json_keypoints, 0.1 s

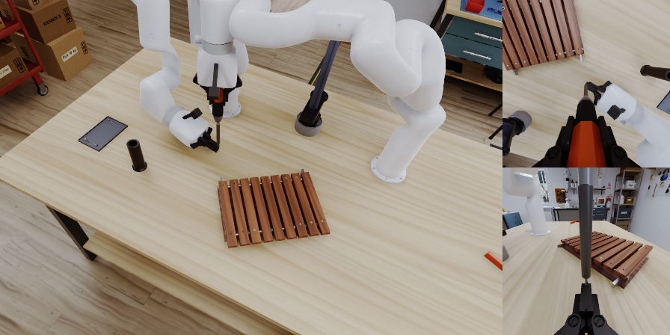R 321 -241 78, 11 97 -22, 99 -11 0, 0. L 323 -218 296, -1 -1 -100, 40 -92 0, 30. Camera 958 134 887, -59 -21 -78, -42 90 8
{"right": {"points": [308.4, -357.4, 104.7, 311.3, -240.0, 78.2, 331.2, -242.2, 78.1]}, "left": {"points": [323.8, -217.8, 416.3, 333.2, -241.6, 296.3, 312.9, -195.3, 296.2]}}

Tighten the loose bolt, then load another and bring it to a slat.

{"right": {"points": [308.3, -357.2, 104.6, 311.4, -239.9, 77.9, 331.3, -242.1, 77.9]}, "left": {"points": [325.1, -216.5, 426.8, 328.4, -226.9, 306.9, 320.3, -208.5, 306.8]}}
